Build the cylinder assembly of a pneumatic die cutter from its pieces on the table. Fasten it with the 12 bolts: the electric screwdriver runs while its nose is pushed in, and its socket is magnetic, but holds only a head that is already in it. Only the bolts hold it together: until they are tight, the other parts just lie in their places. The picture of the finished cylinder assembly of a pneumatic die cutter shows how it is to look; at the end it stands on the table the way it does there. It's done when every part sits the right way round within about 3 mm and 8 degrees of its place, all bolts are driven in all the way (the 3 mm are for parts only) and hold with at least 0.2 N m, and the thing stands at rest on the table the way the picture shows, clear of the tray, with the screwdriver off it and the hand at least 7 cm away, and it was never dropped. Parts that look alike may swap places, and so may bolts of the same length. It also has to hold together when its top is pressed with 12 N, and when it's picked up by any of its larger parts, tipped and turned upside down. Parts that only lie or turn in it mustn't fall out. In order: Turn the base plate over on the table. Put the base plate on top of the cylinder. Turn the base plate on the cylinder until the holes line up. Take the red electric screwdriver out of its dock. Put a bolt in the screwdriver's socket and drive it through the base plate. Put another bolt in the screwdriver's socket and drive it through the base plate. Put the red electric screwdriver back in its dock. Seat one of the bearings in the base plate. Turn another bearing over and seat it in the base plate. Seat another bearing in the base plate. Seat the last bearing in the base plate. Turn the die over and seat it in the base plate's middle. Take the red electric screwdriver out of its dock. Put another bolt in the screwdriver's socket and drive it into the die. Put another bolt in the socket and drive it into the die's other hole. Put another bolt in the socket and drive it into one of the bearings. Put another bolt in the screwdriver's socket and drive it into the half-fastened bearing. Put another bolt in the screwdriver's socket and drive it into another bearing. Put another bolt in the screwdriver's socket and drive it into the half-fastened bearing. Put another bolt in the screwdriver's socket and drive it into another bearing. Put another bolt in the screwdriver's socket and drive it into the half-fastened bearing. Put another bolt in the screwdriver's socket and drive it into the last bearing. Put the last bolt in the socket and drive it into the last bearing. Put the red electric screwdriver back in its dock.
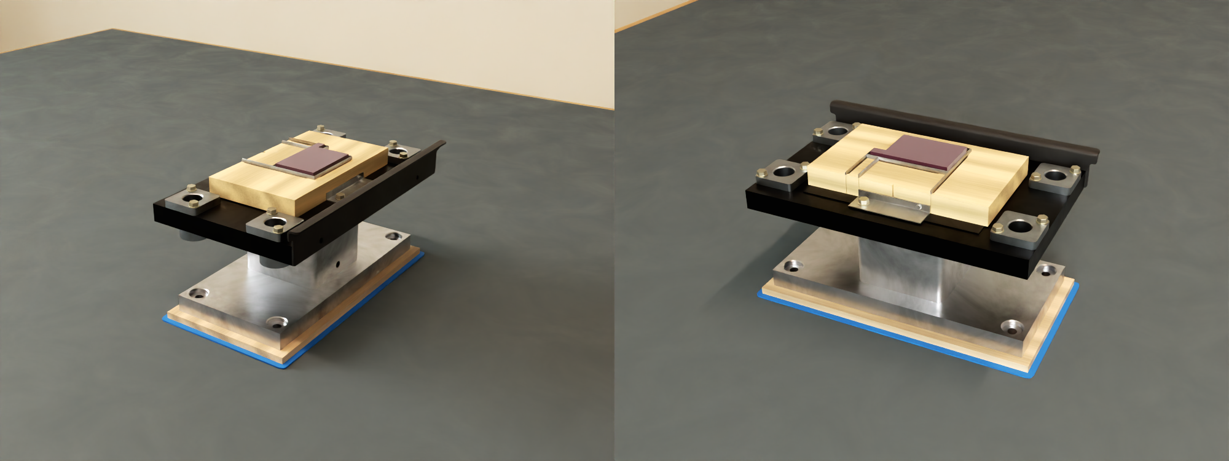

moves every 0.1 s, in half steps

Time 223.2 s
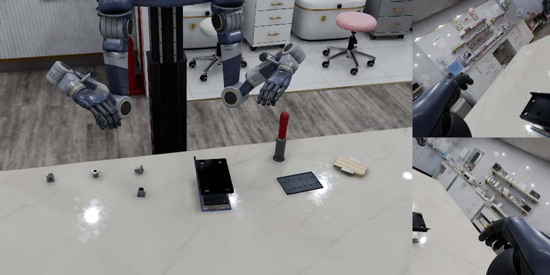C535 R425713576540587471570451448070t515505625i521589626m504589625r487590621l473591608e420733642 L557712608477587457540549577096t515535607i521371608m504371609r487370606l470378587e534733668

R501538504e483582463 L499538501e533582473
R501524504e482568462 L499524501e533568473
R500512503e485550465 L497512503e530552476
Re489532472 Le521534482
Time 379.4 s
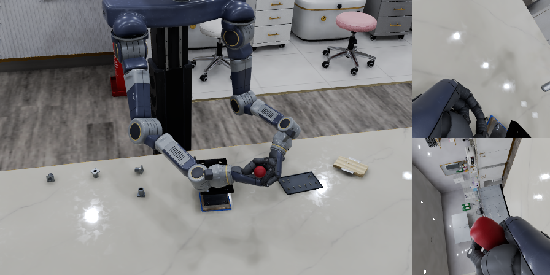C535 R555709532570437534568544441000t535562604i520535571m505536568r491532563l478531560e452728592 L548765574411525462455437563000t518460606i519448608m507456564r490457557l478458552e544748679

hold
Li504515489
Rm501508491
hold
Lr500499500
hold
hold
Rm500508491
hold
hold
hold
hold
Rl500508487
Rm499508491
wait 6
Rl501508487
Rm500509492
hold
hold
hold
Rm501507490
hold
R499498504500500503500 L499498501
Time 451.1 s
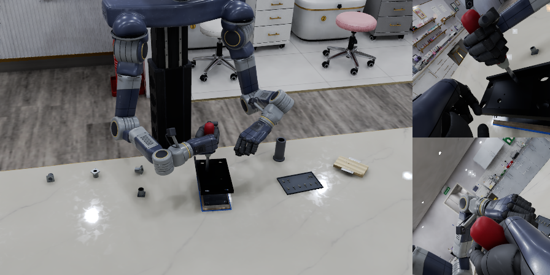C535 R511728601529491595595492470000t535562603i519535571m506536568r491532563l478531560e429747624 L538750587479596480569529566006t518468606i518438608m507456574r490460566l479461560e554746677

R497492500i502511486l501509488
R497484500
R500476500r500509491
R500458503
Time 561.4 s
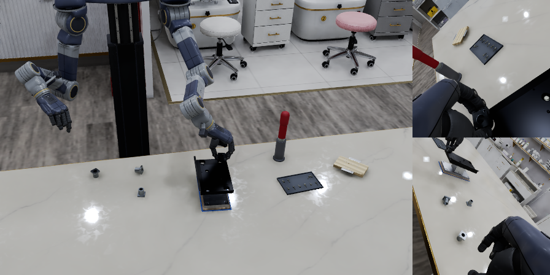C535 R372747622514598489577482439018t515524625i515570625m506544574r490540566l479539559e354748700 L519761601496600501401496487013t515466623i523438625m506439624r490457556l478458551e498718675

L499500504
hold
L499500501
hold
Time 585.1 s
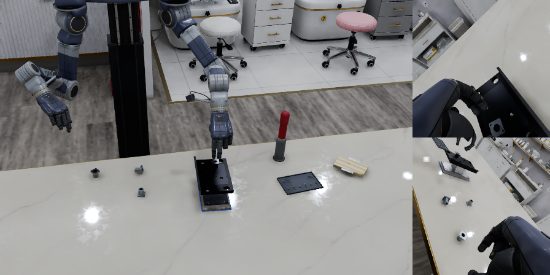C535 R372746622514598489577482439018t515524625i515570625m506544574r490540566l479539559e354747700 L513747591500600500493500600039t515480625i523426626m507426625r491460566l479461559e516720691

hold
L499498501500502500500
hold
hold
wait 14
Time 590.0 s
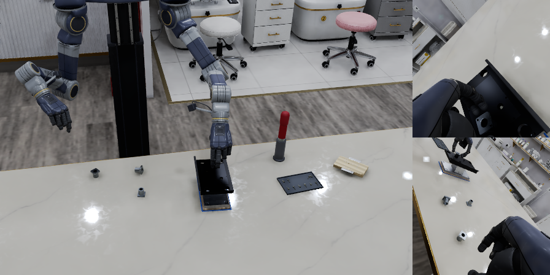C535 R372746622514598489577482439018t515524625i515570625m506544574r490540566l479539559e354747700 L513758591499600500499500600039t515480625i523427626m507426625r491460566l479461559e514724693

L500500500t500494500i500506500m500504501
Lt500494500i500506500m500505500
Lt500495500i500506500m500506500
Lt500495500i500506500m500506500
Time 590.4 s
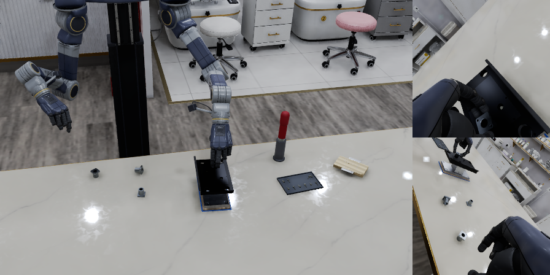C535 R372746622514598489577482439018t515524625i515570625m506544574r490540566l479539559e354747700 L513758591499600500499500600026t515474625i523434626m507432626r491460566l479461559e514724693

Lt500495500i500506500m500506500
Lt500500499i500501499m500506499
Lt501493498i500504498m500503498
Lt502486496i499506498m499505497r499500497l500499498
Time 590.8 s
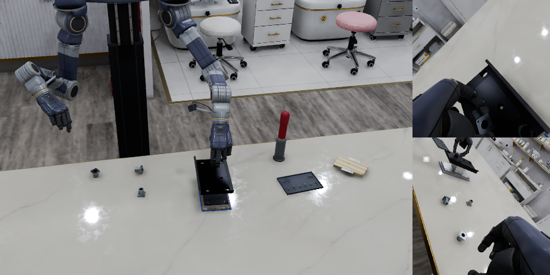C535 R372746622514598489577482439018t515524625i515570625m506544574r490540566l479539559e354747700 L513758591499600500499500600023t515474624i524436625m507436625r491460566l479461559e514724693

Lt502479494i499509498m499506497l501500497
Lr500500497l501499497
Lt501482495m500508497r500500497l501499498
Ll500500498
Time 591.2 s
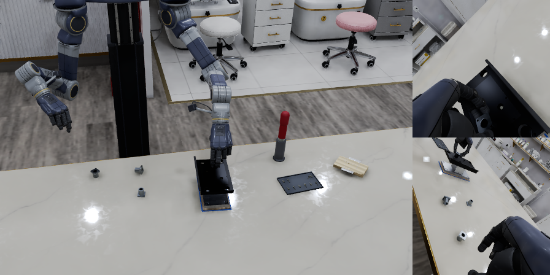C535 R372746622514598489577482439018t515524625i515570625m506544574r490540566l479539559e354747700 L513758591499600500499500600022t515472624i524436626m506435625r490460562l479460556e514724693

L499496501i498510497r500500497l500500498
L499494501l500500498
L499492501r500499497l500499498
L499492501l500499498
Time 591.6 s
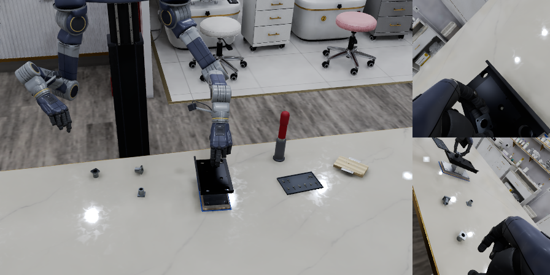C535 R372746622514598489577482439018t515524625i515570625m506544574r490540566l479539559e354747700 L513757591499600500499500600022t514472624i523436626m507435625r490460559l479460553e514724693

Lt502482495r500499498l500499498
Lr500499498
Ll500499499
Lr500499499
Lr499499499
Lr499498499
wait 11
Lt503482495
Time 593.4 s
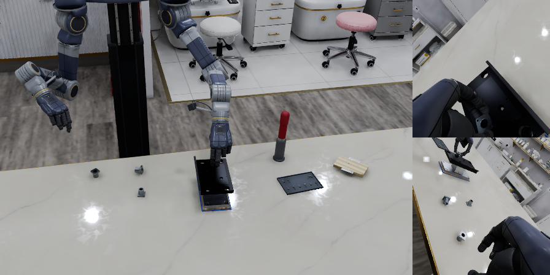C535 R372746622514598489577482439018t515524625i515570625m506544574r490540566l479539559e354747700 L513757591499600500499500600022t514472624i523436626m507435625r490457556l478458551e514723693

hold
hold
hold
Lt502482495m499507497
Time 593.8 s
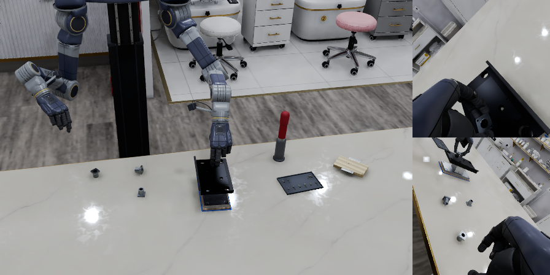C535 R372746622514598489577482439018t515524625i515570625m506544574r490540566l479539559e354747700 L513757591499600500499500600022t515472624i523436626m507435625r490457556l478458551e514723693

hold
hold
hold
Lt501482495m500507498
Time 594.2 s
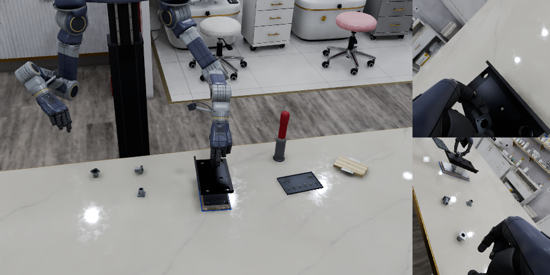C535 R372746622514598489577482439018t515524625i515570625m506544574r490540566l479539559e354747700 L513757591499600500499500600022t515472624i523436626m506435625r490457556l478458551e514723693

hold
hold
hold
Lt502483495
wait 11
Lm500508497
hold
hold
hold
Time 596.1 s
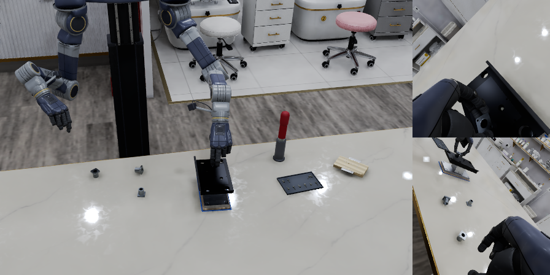C535 R372746622514598489577482439018t515524625i515570625m506544574r490540566l479539559e354747700 L513757591499600500499500600022t514472624i523436626m507435626r490457556l478458551e514723693

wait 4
Lt503483495
hold
hold
hold
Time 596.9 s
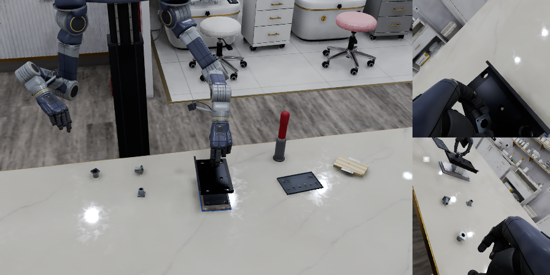C535 R372746622514598489577482439018t515524625i515570625m506544574r490540566l479539559e354747700 L513757591499600500499500600022t515472624i523436626m507435625r490457556l478458551e514723693

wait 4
Lt501483495
hold
Li499510497
Lt502483495
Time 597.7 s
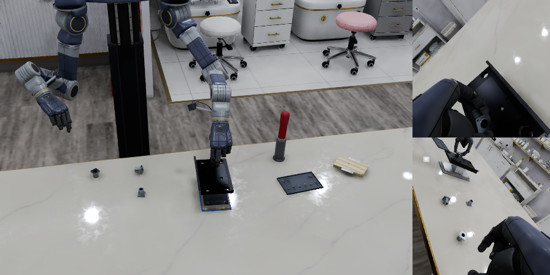C535 R372746622514598489577482439018t515524625i515570625m506544574r490540566l479539559e354747700 L513757591499600500499500600022t515472624i524436626m507435625r490457556l478458551e514723693

hold
hold
hold
hold
hold
hold
hold
hold
hold
hold
hold
hold
Lm499508497
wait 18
L500494503
L500490503
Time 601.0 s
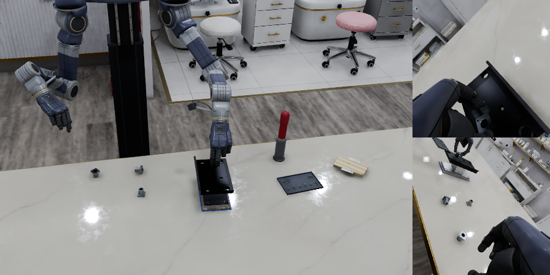C535 R372746622514598489577482439018t515524625i515570625m506544574r490540566l479539559e354747700 L513757591499600500499500600022t515472624i524436626m506435625r490457556l478458551e514723693

L501482504
L506476511499496499500
L513476524497492500500
L517480537499490501500
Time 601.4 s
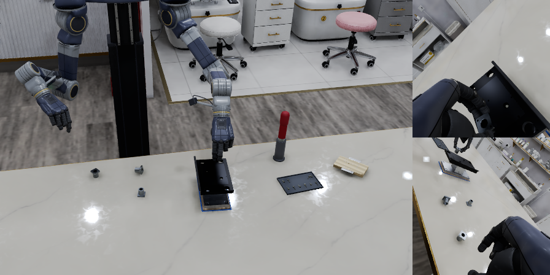C535 R372747622514598489577482439018t515524625i515570625m506544574r490540566l479539559e354747700 L515752594499600499495501600022t515472624i524436626m506435625r490457556l478458551e515724695

L518490541497488503500e510514533
L517504537499488501500
L513516524499492501500
L504524513
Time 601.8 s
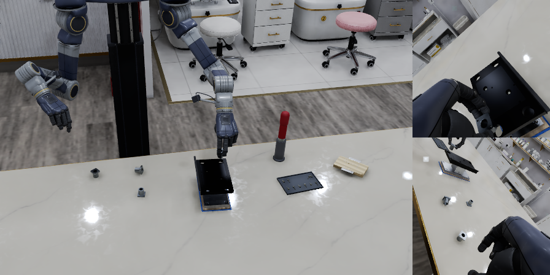C535 R372746622514598489578482439018t515524625i515570625m506544574r490540566l479539559e354747700 L518754600498600497488503599022t515472624i524436626m506435625r490457556l478458551e516728701

L500522506
L500514503
L500506503
hold
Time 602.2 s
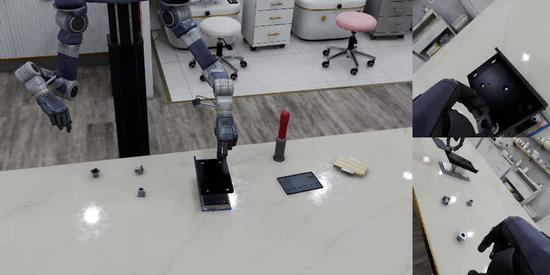C535 R372746622514598489578482439018t515524625i515570625m506544574r490540566l479539559e354747700 L518757601498600497488502599022t515472624i524436626m506435625r490457556l478458551e515729703

hold
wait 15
Li498511497
hold
hold
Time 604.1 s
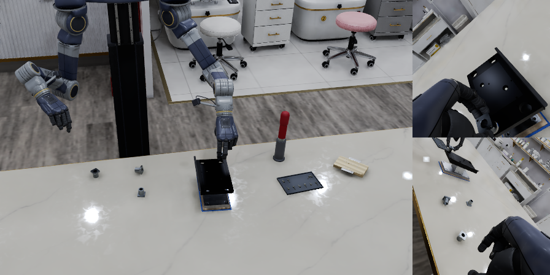C535 R372746622514598489577482439018t515524625i515570625m506544574r490540566l479539559e354747700 L518757601498600497488502599022t515472624i523436626m506435625r490457556l478458551e515729703

hold
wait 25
Li499511496
hold
hold
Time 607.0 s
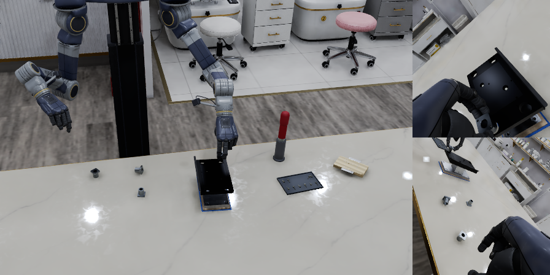C535 R372746622514598489577482439018t515524625i515570625m506544574r490540566l479539559e354747700 L518757601498600497488502599021t515472624i524436625m506435625r490457556l478458551e515729703

hold
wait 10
Lt501483495
hold
hold
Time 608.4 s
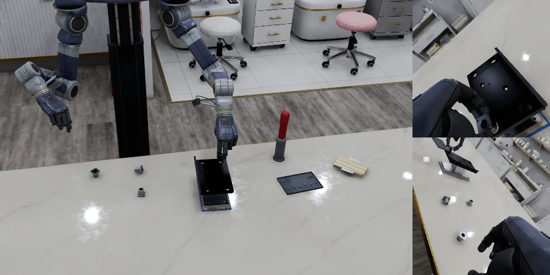C535 R372746622514598489577482439018t515524625i515570625m506544574r490540566l479539559e354747700 L518757601498600497488502599021t514472624i524436625m506435625r490457556l478458551e515729703

Lt502483495i499510497
hold
Lt503483495
hold
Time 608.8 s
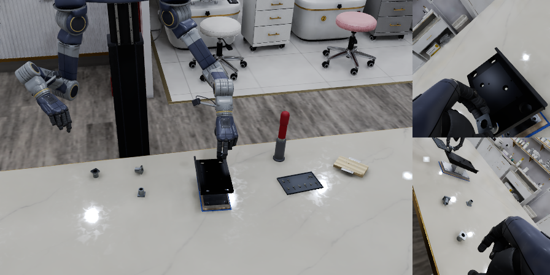C535 R372746622514598489577482439018t515524625i515570625m506544574r490540566l479539559e354747700 L518757601498600497488502599022t514472624i524437625m506435625r490457556l478458551e515729703

hold
Li498510497
hold
hold
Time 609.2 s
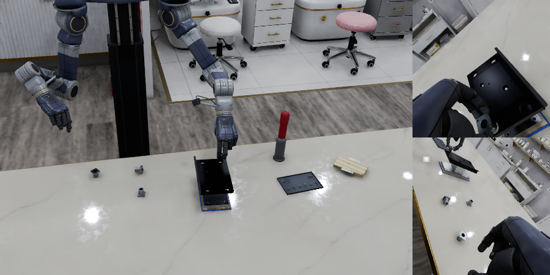C535 R372746622514598489577482439018t515524625i515570625m506544574r490540566l479539559e354747700 L518757601498600497488502599022t514472624i524436625m506435625r490457556l478458551e515729703

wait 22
Lt503482495
hold
hold
hold
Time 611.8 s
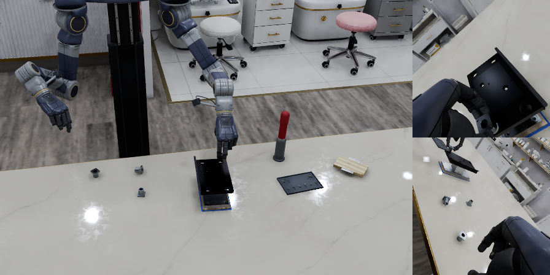C535 R372746622514598489577482439018t515524625i515570625m506544574r490540566l479539559e354747700 L518757601498600497488502599022t515472624i524436625m506436625r490457556l478458551e515729703

hold
Lm500507497
hold
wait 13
L500500500503500500500
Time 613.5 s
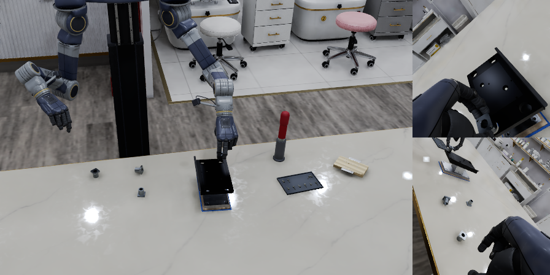C535 R372746622514598489577482439018t515524625i515570625m506544574r490540566l479539559e354747700 L518757601498600497488502599022t515472624i524436625m507436625r490457556l478458551e515729703

L500502497510498499500
L497502494517498500500
L499502493521498501500
L500500492520498500500
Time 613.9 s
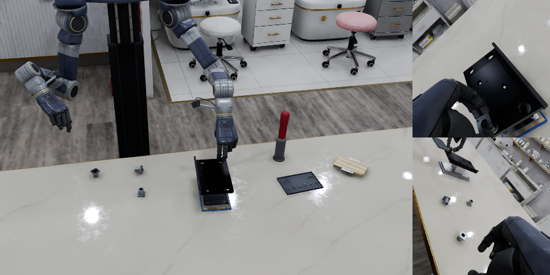C535 R372746622514598489577482439018t515524625i515570625m506544574r490540566l479539559e354747700 L518758600498600509487491599022t515472624i524436625m507436625r490457556l478458551e516725697

L500500494517498500500t502482495
L500502497514498500500
L500504500
hold
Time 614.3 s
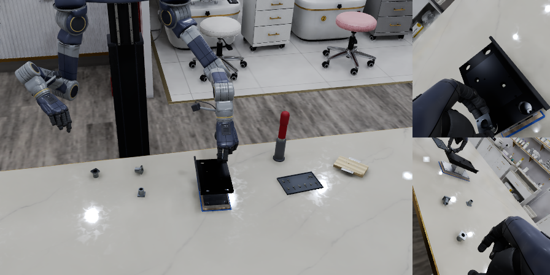C535 R372746622514598489577482439018t515524625i515570625m506544574r490540566l479539559e354747700 L519759599498598519486481597022t515472624i524436625m507436625r490457556l478458551e516720691

L499502501
L500502500497500500500
L499502499t502483495
L500500497496500499500
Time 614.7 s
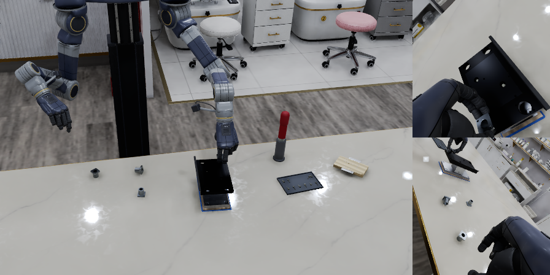C535 R372746622514598489577482439018t515524625i515570625m506544574r490540566l479539559e354747700 L519759599498598518486482597022t515473624i523437625m507436625r490457556l478458551e516721691

L500498497494500500500
L500500500492500500500i499509497m500506498
L499500501487500499500m500505498
L499500504483500497500
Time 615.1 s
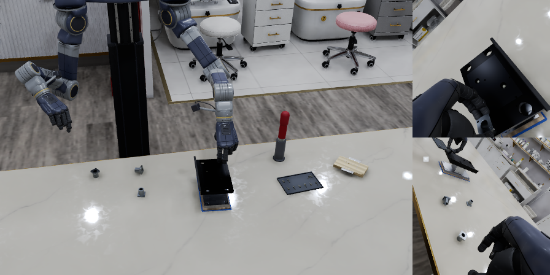C535 R372746622514598489578482439018t515524625i515570625m506544574r490540566l479539559e354747700 L519760599498599512485487598022t515474624i524438625m507437625r490457556l478458551e515723694

L500500506480500497500t502481495
L500498506482500499500
L499498504486500497500
L499498504489500497500
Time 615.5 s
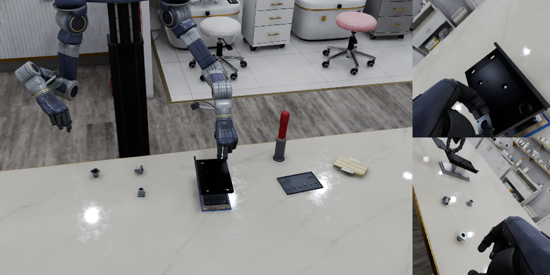C535 R372746622514598489578482439018t515524625i515570625m506544574r490540566l479539559e354747700 L519760600500600501485499599022t515474624i524438625m507437625r490457556l478458551e514728700

L499500504
hold
hold
hold
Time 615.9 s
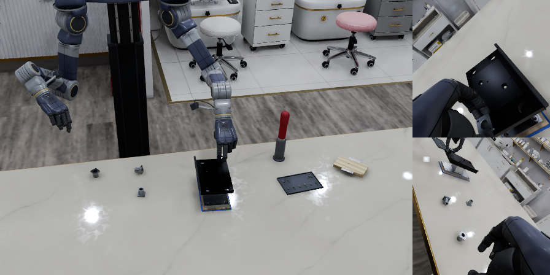C535 R372746622514598489577482439018t515524625i515570625m506544574r490540566l479539559e354747700 L518760600501600498485502599022t514474624i524438625m507436625r490457556l478458551e513730702

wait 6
Lt503481495
hold
hold
hold
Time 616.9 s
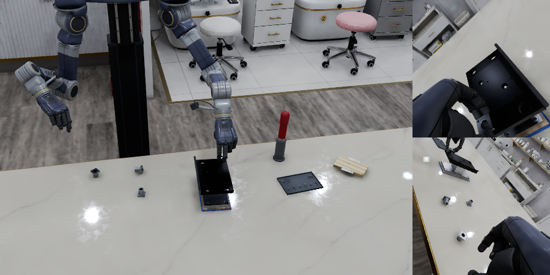C535 R372746622514598489577482439018t515524625i515570625m506544574r490540566l479539559e354747700 L519760600501600498485502599022t515473624i524437625m507436625r490457556l478458551e513730702

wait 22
Li498508498
hold
hold
Li499509497
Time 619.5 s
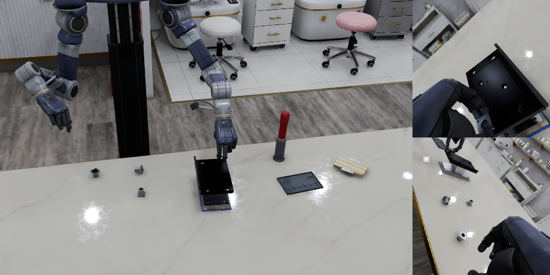C535 R372746622514598489577482439018t515524625i515570625m506544574r490540566l479539559e354747700 L518760600500600498485502599022t515473624i523437625m507436625r490457556l478458551e513730702

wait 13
Lt502481495
hold
hold
hold
hold
hold
hold
hold
Lm499505499
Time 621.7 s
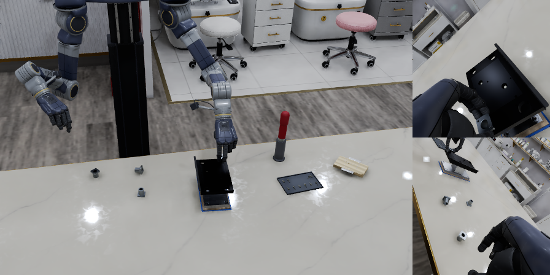C535 R372746622514598489577482439018t515524625i515570625m506544574r490540566l479539559e354747700 L519760600500600498485502599022t515473624i523437625m507436625r490457556l478458551e513730702

Lt501481495
hold
hold
Lm500506497
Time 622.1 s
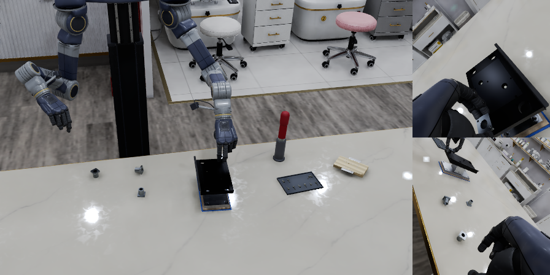C535 R372746622514598489577482439018t515524625i515570625m506544574r490540566l479539559e354747700 L519760600501600498485502599022t514473624i523437625m506436626r490457556l478458551e513730702

hold
hold
Lt503481495
hold
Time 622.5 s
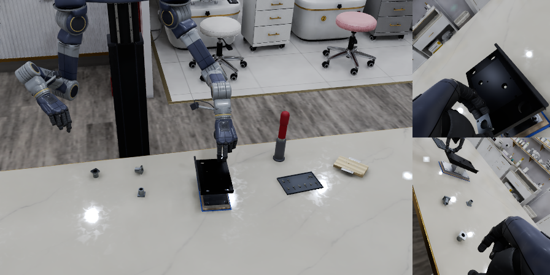C535 R372746622514598489577482439018t515524625i515570625m506544574r490540566l479539559e354747700 L519760600500600498485502599022t514473624i523437625m506436625r490457556l478458551e513730702

hold
Lm500505498
Li499508497
hold
hold
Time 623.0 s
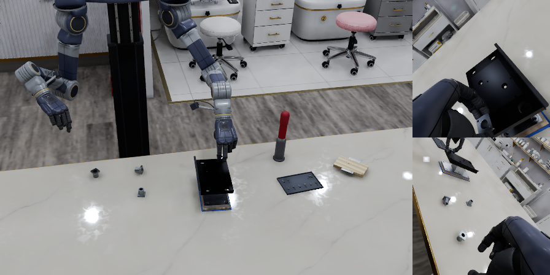C535 R372746622514598489577482439018t515524625i515570625m506544574r490540566l479539559e354747700 L519760600501600498485502599022t514473624i523437625m507436625r490457556l478458551e513730702

hold
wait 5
Li499508498
hold
hold
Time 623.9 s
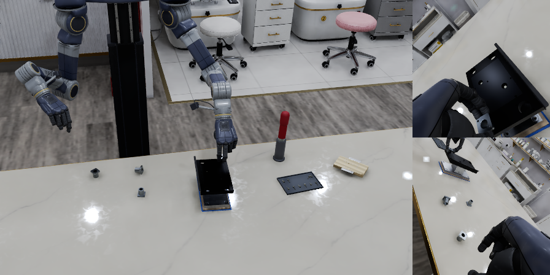C535 R372746622514598489577482439018t515524625i515570625m506544574r490540566l479539559e354747700 L519760600500600498485502599022t515473624i523436625m507436625r490457556l478458551e513730702

hold
Lm499506498
hold
hold
hold
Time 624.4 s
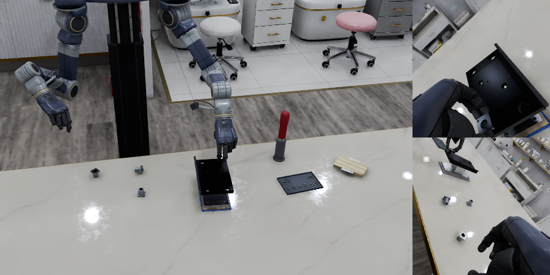C535 R372746622514598489577482439018t515524625i515570625m506544574r490540566l479539559e354747700 L519760600500600498485502599022t515473624i523436625m506436625r490457556l478458551e513730702

hold
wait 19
L499500501497502500500
L500500503494502500500
L500502503494502500500
